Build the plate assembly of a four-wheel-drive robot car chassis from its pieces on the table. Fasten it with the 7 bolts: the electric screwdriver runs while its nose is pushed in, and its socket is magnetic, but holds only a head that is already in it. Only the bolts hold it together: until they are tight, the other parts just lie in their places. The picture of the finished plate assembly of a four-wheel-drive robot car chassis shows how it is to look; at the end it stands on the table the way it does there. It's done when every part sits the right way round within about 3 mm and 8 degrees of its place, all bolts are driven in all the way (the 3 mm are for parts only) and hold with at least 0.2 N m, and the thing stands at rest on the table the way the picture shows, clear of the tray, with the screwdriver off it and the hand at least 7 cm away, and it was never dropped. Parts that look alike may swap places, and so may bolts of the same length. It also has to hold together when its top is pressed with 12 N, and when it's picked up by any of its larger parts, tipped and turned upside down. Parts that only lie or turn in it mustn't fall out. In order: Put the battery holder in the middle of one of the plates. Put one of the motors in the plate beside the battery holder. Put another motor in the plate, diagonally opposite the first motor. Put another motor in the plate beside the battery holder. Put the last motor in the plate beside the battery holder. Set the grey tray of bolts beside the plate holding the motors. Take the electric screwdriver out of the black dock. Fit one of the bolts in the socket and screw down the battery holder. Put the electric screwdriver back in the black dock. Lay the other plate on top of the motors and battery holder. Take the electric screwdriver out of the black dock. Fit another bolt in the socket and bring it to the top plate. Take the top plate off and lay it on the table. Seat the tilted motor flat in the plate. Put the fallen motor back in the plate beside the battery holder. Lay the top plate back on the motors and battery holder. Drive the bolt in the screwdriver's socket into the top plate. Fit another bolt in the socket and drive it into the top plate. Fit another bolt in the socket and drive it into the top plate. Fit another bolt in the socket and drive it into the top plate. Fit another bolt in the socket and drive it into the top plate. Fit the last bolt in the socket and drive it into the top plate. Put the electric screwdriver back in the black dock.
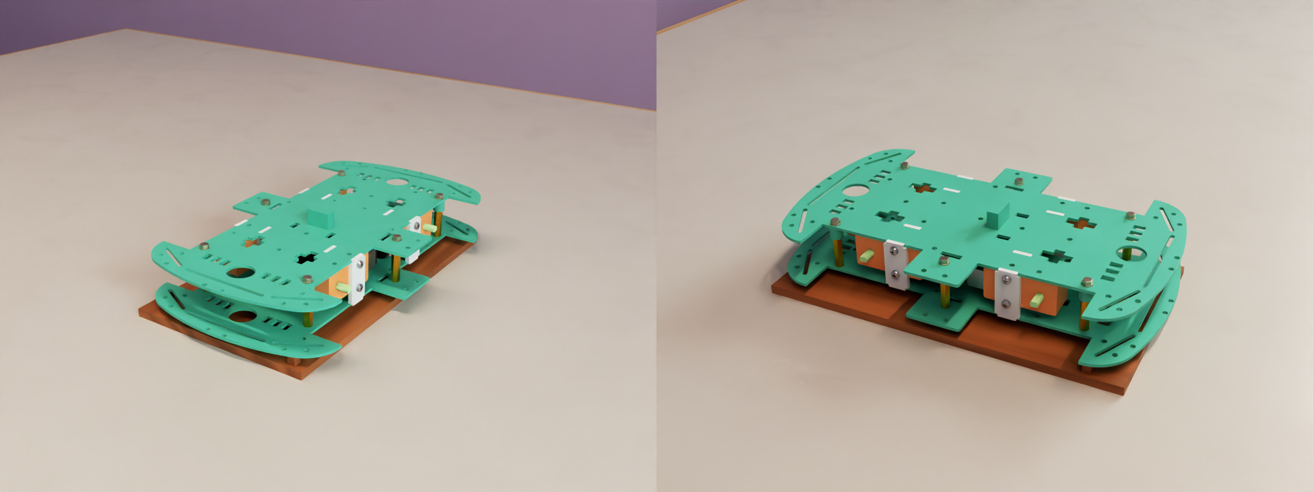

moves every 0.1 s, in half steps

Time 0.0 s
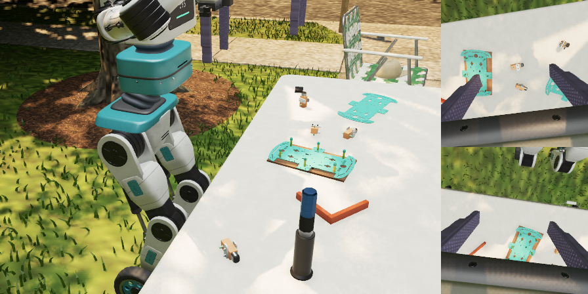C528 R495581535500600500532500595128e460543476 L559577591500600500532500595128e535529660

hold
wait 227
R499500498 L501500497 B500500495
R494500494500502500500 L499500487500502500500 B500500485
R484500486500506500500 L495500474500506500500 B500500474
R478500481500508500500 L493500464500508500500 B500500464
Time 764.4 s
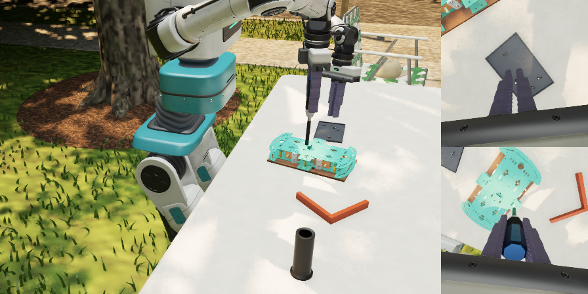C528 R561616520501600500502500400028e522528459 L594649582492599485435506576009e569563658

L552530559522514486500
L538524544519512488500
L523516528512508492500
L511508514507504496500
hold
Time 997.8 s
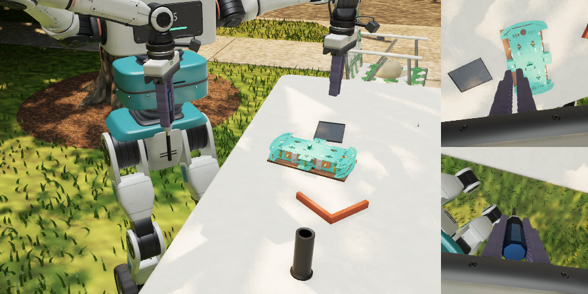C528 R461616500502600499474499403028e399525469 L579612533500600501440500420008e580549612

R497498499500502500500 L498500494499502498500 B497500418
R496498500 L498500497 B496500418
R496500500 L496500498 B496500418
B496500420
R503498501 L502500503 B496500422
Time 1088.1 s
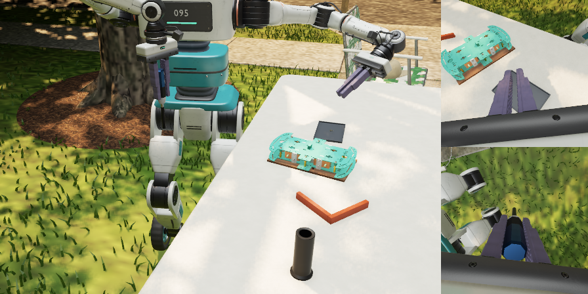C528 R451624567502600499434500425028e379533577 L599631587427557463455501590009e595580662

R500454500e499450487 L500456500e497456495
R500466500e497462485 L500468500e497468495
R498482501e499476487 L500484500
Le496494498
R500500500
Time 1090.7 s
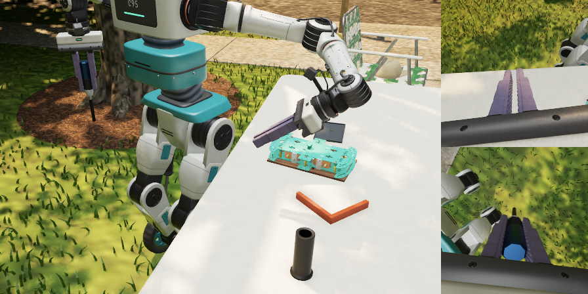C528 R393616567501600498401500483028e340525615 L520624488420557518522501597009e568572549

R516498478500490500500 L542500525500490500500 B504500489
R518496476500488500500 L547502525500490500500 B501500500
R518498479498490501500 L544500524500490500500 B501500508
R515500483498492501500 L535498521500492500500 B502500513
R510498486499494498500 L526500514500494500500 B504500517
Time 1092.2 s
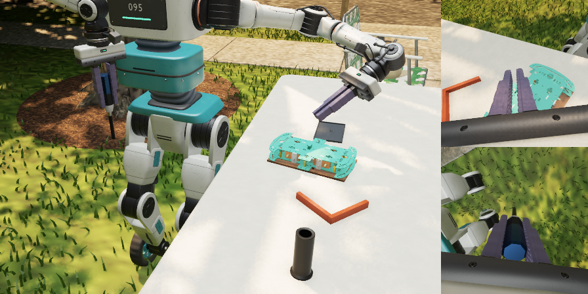C528 R419616532502600499423500436028e349526561 L568624528422558475470501595009e572572597

R509498496500496500500 L510500512501496502500 B512501566
R508498497 L506500513 B513501569
R508500497500498500500 L504500514500498500500 B513501572
R508500497500496500500 L506500513 B514501575
R507498500 L505500511500498500500 B514501577
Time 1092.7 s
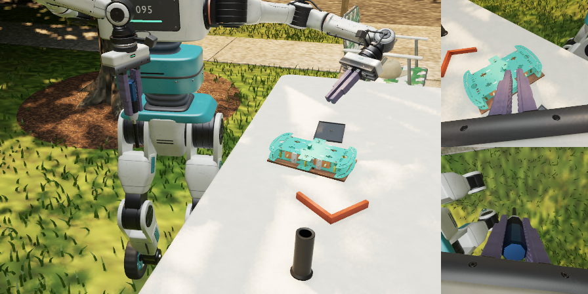C528 R440616519502600499447500416028e365527526 L584624560433557453443500582009e566572625

R504498500 L502500511500496500500 B514501579
R504498500500498500500 L501500509 B514501580
R504498500 L501500509 B515501582
R504498500 L502500506 B516501583
R503500501500498500500 L500500504500498500500 B516501584
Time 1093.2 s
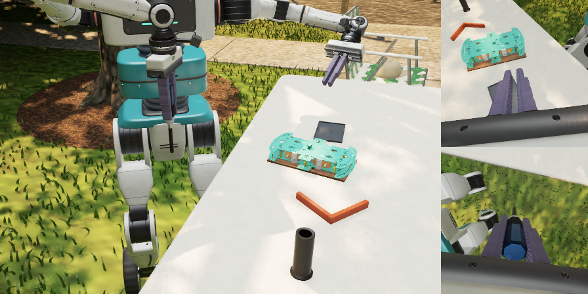C528 R467616511502600500477501403028e393527495 L588624598452557433419501559009e551571653

L500500504 B515501584
R501498502 B515501584
B515501583
B515501582
L501500497 B515501581
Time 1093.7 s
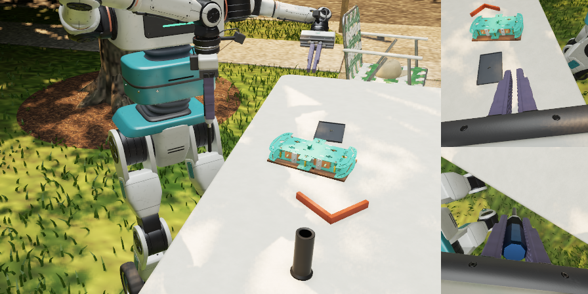C528 R493616513502600501510501400028e429527474 L581624634477557421404501529009e527571674

L501500497 B515501580
R499498498499502498500 L502500496500502500500 B514501579
R496498498 L504500495 B514501577
R496498498500502500500 L504502495500502500500 B514501574
R495500496 L505500492 B513501571
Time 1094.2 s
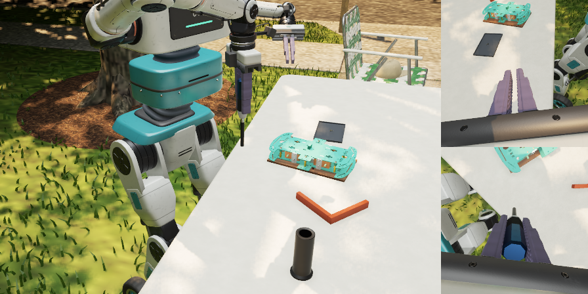C528 R516616521502600501537500407028e466527465 L565624662500557418400501501009e502572686

R495500496500502500500 L508500490500502500500 B512501568
R495498496500502500500 L508500490500504500500 B512501565
R497498495500502500500 L508500490 B512501562
R496498493500504500500e493492497 L510500489500502500500 B511500558
R495498492500504500500 L510500489500504500500 B510500554
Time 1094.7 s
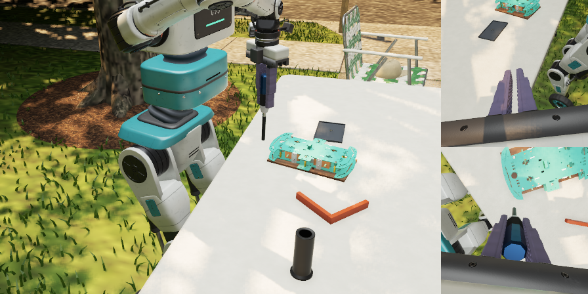C528 R531616531501600501556500417028e497526466 L549624680518557420402501479009e480572690

R495498492500504500500 L512500490500504500500 B509501550
R496500493 L515500490500504500500 B508501546
R496498493500504500500 L515500490500504500500 B507500541
R495498489 L514500489500504500500 B507500536
R494498487500504500500 L516500487500504500500 B506500531
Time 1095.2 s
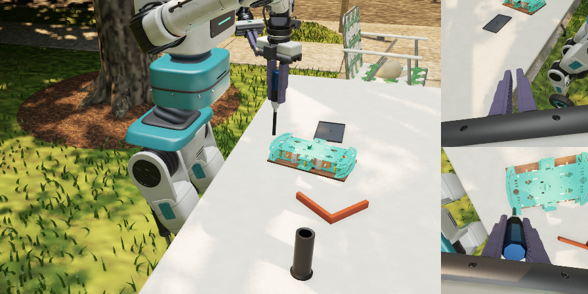C528 R539616539501600502567500425028e517526469 L538624688527557423406501467009e467572691

R495498489500504500500 L520500490500504500500 B505500526
R495498489500504500500 L520500490500504500500 B504500521
R495498489500504500500 L517500489500504500500 B503500516
R495498489500506500500 L519500488500504500500 B501500511
R495500489500506500500 L520500490500504500500e516508506
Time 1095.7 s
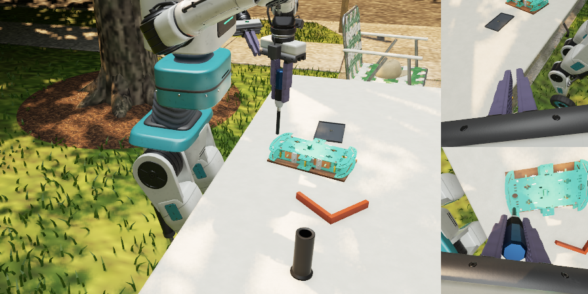C528 R542616540501600502568500427028e524526469 L537624689529557423406501465009e463572692

R495498489500504500500 L520500490500506500500 B504500501
R496498491500504500500 L517500489 B511500500
R500500493 L512500492 B515500500
L508500497 B511500500
R497498499 L502500499500502500500
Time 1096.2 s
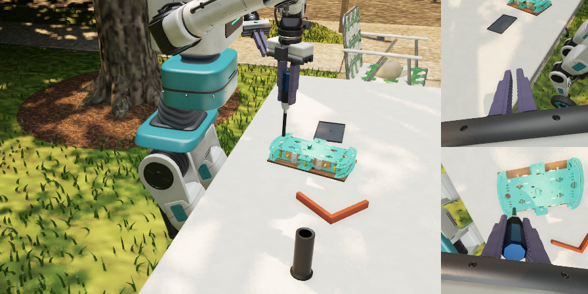C528 R546616536501600502566501425028e528526466 L546624686527557423405500467009e471573692

hold
hold
hold
hold
hold
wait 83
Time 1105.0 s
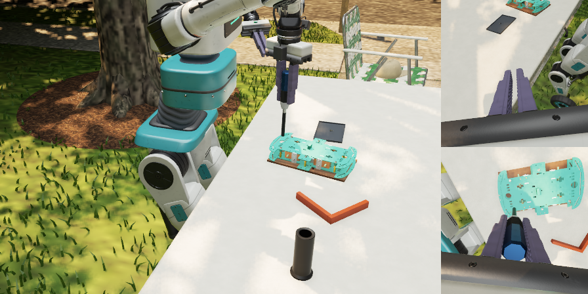C528 R545616537501600502566500425028e528526466 L545624686526557422405500468009e471573692

L503498493505504497500
L509498485512508492500
L517498468517514486500
L525496450524520482500
L532498439530526481500
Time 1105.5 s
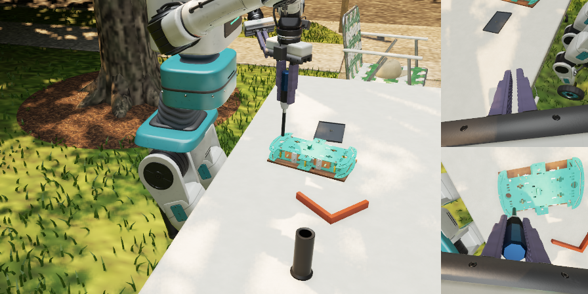C528 R545616537501600502566500425028e528526466 L548624680525563427403511477009e468572691

L538502433530528481500
L541502431526526481500e512504504
L540502429525524484500
L540506429524524485500
L539508427520524487500
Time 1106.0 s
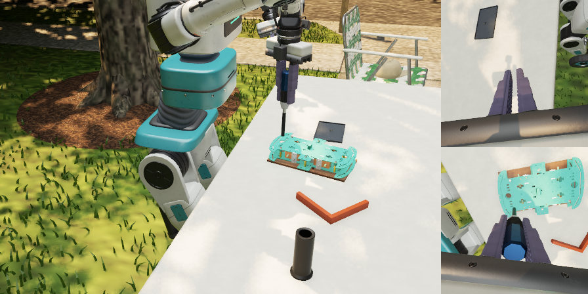C528 R545616537501600502566500425028e528525466 L559624661520578441405530507009e473571693

L539512427520524490500e551494520
L540514429520522490500
L540512429520522490500
L537512428518524491500
L538514426518524491500
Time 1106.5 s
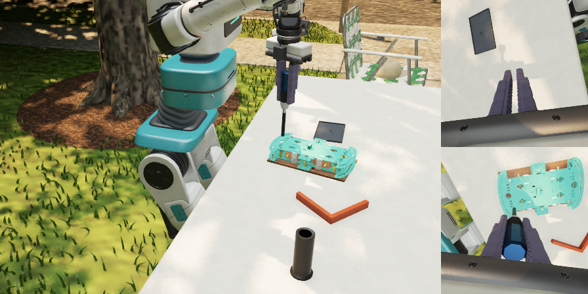C528 R545616537501600502566500425028e528525466 L571628639515588454414534537009e492566698

L540516425519524493500
L538516426517524494500
L538518430517524494500
L539522432517526494500
L542524428517528494500
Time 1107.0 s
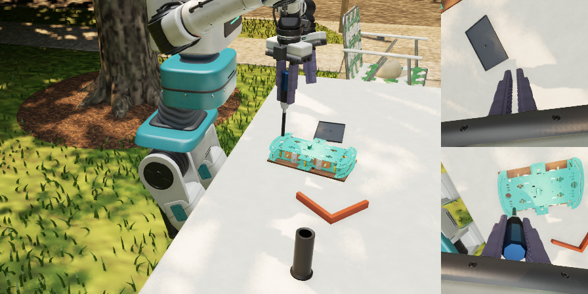C528 R545616537501600502566500425028e528525466 L582633619511594467428530563009e525559695

L542526428518528495500
L540530429519528497500e619478430
L538532433518530498500
L534534435518530498500
L532540439519532500500e585496407
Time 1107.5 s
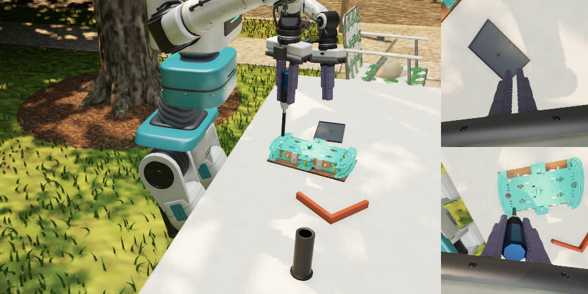C528 R545616537501600502566500425028e528525466 L593642599505598483450517585009e557555675

L531544442519536500500
L530542450519534500500
L525540458517530501500
L518530472511522502500
L509520485506514501500
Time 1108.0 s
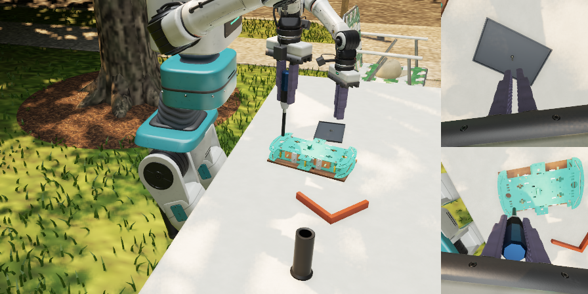C528 R545616537501600502566500425028e528525466 L601653587500600498477501597009e573557651

L505508492
L501502497502502499500
hold
hold
hold
hold
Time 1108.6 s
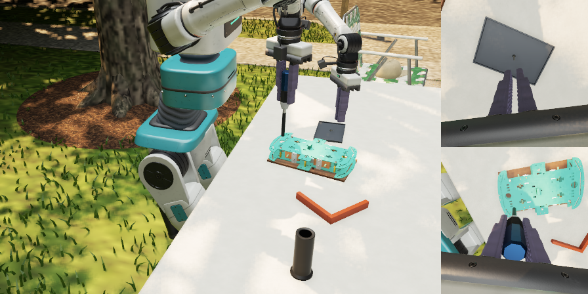C528 R545616537501600502566500425028e528525466 L601654586500600500480500598009e574558649

hold
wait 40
L497504499500502500500
L494510499500504500500
L492520498500508500500
L487528499500510500500
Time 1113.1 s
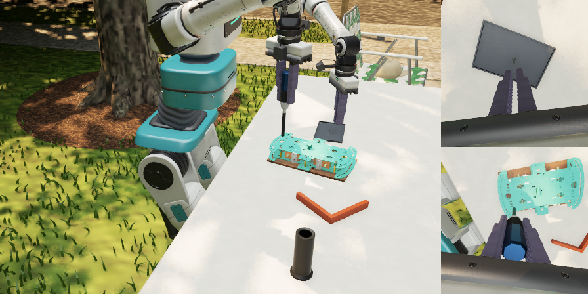C528 R545616537501600502566500425028e528525466 L600657585500600500483500599009e574559649

L487528499500510500500
L490526499500506500500
L494522502500504500500
L498518501
L500512500
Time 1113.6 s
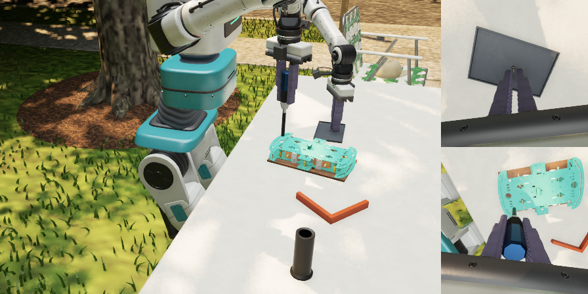C528 R545616537501600502566500425028e528525466 L598664586500600500489500599009e574562648

L500508500
L500504500
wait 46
L500502500500500500491
hold
hold
hold
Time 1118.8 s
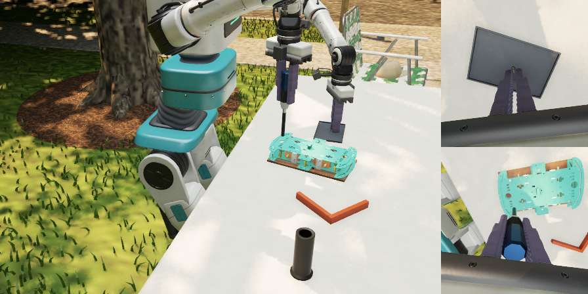C528 R545616537501600502566500425028e528525466 L598664585500600500489500599007e574563648

hold
hold
hold
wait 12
R504498502502504499500 L500498500
R509496503506508498500 L498492501
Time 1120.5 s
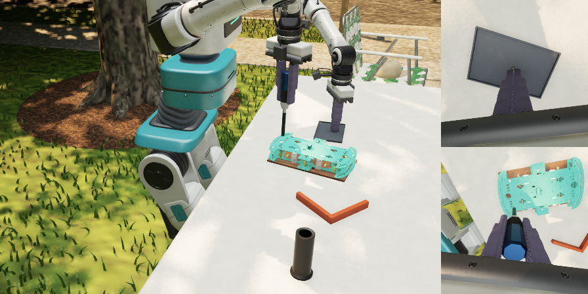C528 R545616537501600502566500425028e528526466 L598664585500600500489500599002e574563648

R518492510512516500500 L500484500497494499500
R530490517518526498500 L501478497494488502500
R543490522522534498500 L497476499487476506500e490488528
R556490528528538499500 L496476500480462510500
R565492532529540500500 L496480500475452516500
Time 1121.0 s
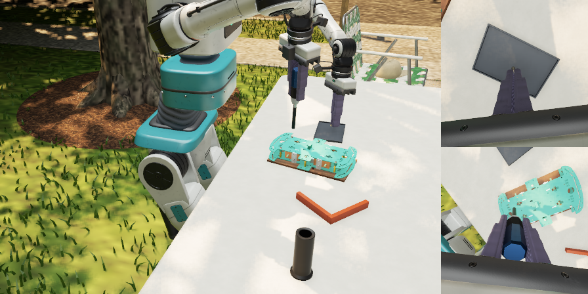C528 R555614542506598520544515411028e526530461 L597659585497599490470509595002e572560654

R571492533530542502500 L492488503471444521500
R574498533531540504500 L492490503470440524500
R574502533532540506500 L492490503471442526500
R569504534533540510500 L494492502472444530500
R564506533534538512500e511536498 L494494502472444534500
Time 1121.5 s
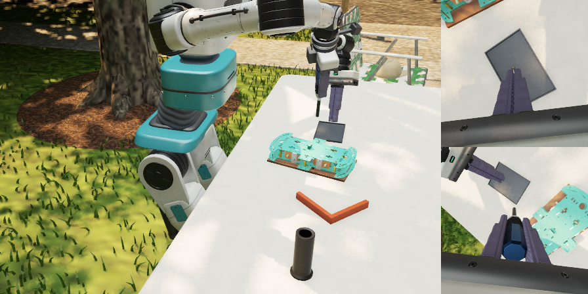C528 R574614550512590542509541409028e528540459 L595656586489592463426518565002e563565669

R556512531531534511500 L495494503477450534500
R547518529527530509500 L495494503480458532500
R536524529522522508500 L496496500485470524500
R523528533515514505500 L497498499491482515500
R516528532508508502500 L498500501495492508500
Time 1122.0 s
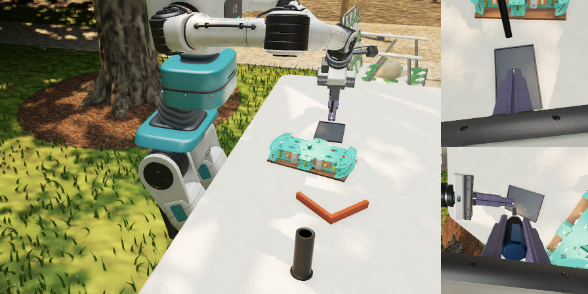C528 R587620560518578560480563425028e532550461 L594654586484578440404501527002e557569674

R512526526
R507522519500500500500 L500500500500500500500
R503514512
R499506506
hold
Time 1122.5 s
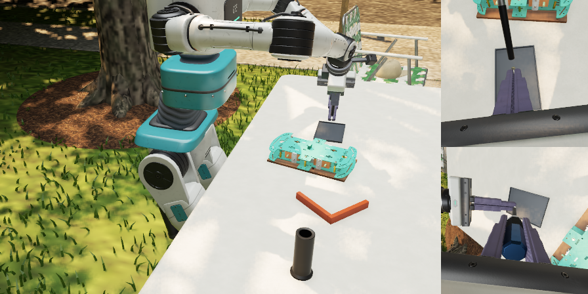C528 R589626565518578560479563425028e535553465 L594654586484578439404500526002e557569674

R500498500
hold
hold
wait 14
R499504503503510508500
R499512506508530523500
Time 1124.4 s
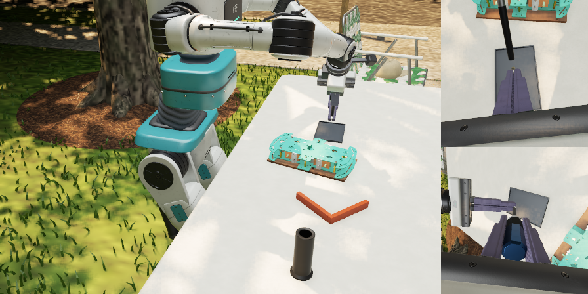C528 R589626565518577561478563426028e535553465 L594654586484578439404501526002e557569674

R500514507510544534500
R502512506509548537500
R502510506508538531500 L500498500
R502508506505518516500
R500504504498492494500
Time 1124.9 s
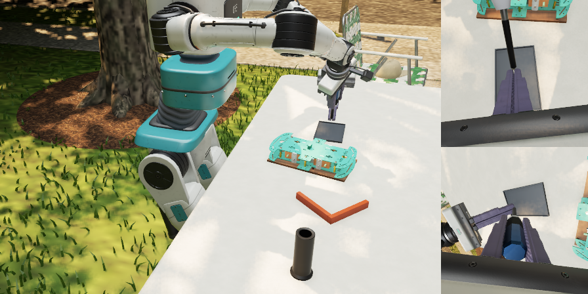C528 R590630567518578560436556447028e537552468 L594654587484578439404501526002e557569674

R499500503492464469500
R499500503487444454500
R501500502485434448500
R500500500484430446500
R501500502486430445500
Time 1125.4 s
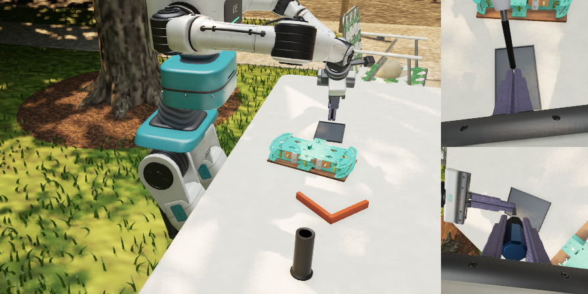C528 R590629567519577561497562422028e536556467 L594654587484578440404501526002e557569674

R499500503490458466500
R501498502504514509500
R500498500514554543500
R497500499517568556500e504474509
R497500499515570557500 Le502496499
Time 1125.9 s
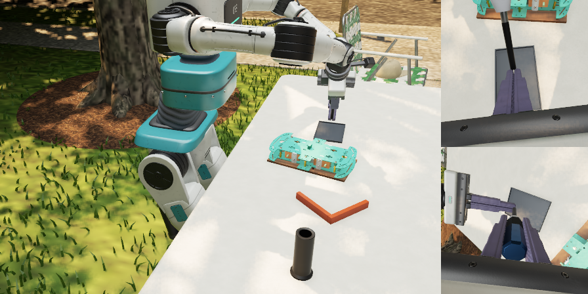C528 R590630567519577561478564426028e536555467 L594654586484578439404501527001e557570675

R494500499515568557500e503476508
R496500498510542534500
R498504497496486491500
R502498499486444457500
R503498501484430446500
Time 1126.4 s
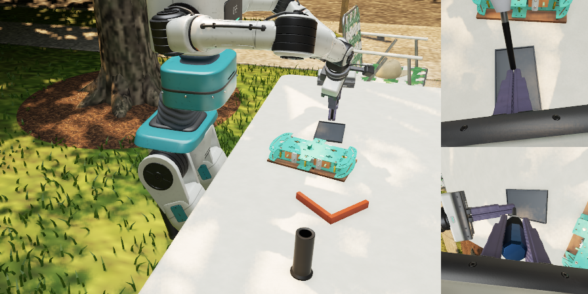C528 R590630567519577560464563431028e537554468 L594654586484578439404501527001e557569674

R501496502484430446500
R500494504484430446500
R499496506489456464500
R497498502503510508500
R497500499513548539500
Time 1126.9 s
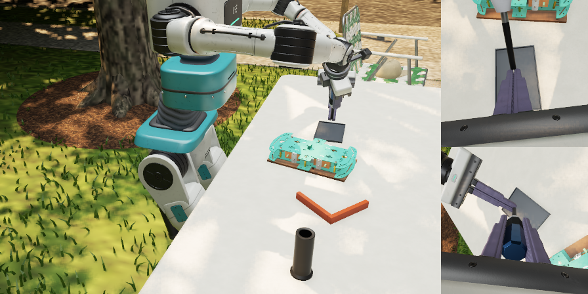C528 R590629568519577561513559420028e536557467 L594654586484578439404501527001e557569675

R499502498515560550500
R500502500512546537500
R499502503503512512500
R499500503498492494500
R499496498498492494500
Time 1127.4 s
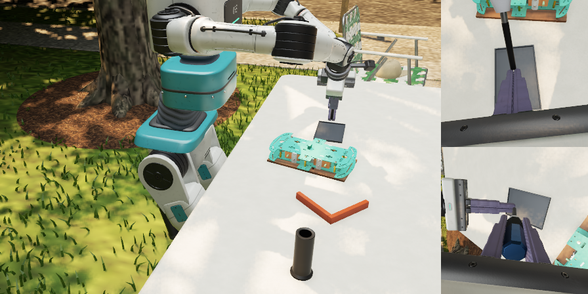C528 R590630568519578560477563426028e537556468 L594654587484578440404500527001e557569674

R498494497
hold
hold
hold
hold
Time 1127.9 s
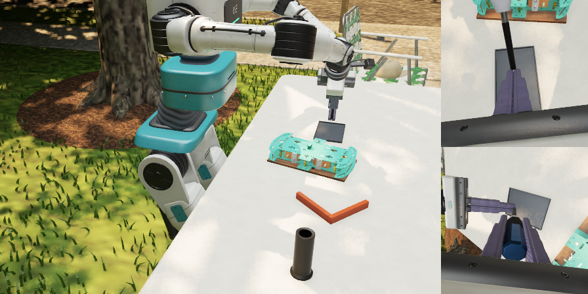C528 R590630567519578560479563425028e536555467 L594654586484578439404501527000e557569674

hold
hold
R500502500
L500502500500498500514
L500500500500500500509
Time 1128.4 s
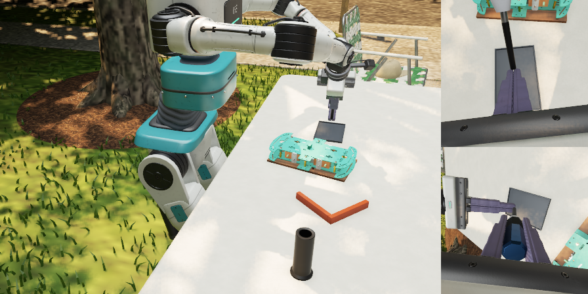C528 R590630567519577561479563426028e536556467 L594654586484578439403500526000e557569675

L500500500500500500500
hold
hold
hold
hold
hold
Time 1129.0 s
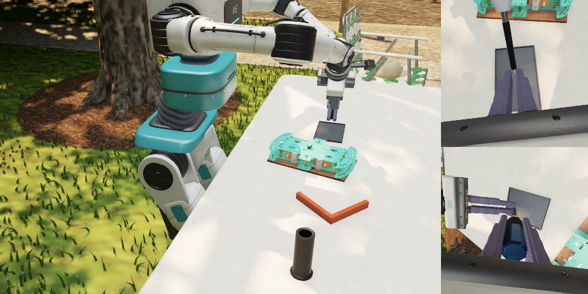C528 R590630567518577561479563426028e537556467 L594654586484578439403500526009e557569675

hold
hold
hold
hold
hold
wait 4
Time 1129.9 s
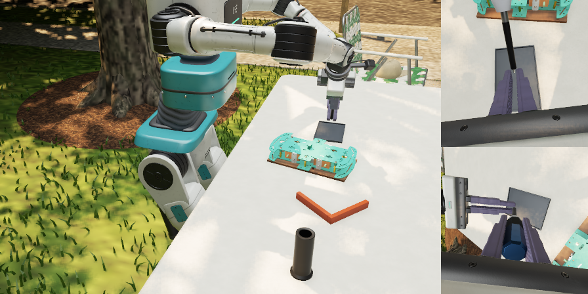C528 R590630567518577561479563426028e537556467 L594654586484578439403500526009e557569675

hold
hold
hold
hold
hold
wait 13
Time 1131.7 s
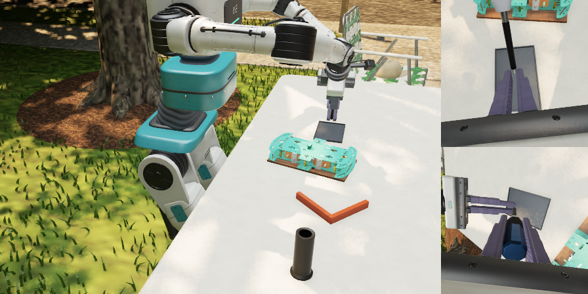C528 R590630567518577561479563426028e537556467 L594654586484578439403500526009e557569675

hold
hold
hold
hold
hold
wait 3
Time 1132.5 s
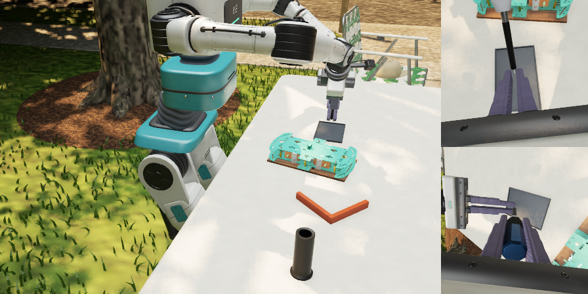C528 R590630567518577561479563426028e537556467 L594654586484578439403500526009e557569675

hold
hold
hold
hold
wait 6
L500498500
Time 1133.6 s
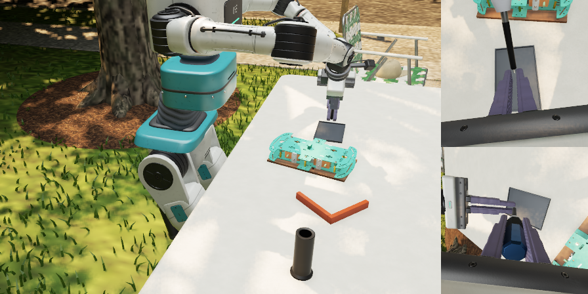C528 R590630567518577561479563426028e537556467 L594654586484578439403500526009e557569675

R499494498 L499496503
R498490494 L499494503
R497480485498502501500 L498486497
R498472478494506506500 L495478489498498501500
R498464468488514515500 L490472473
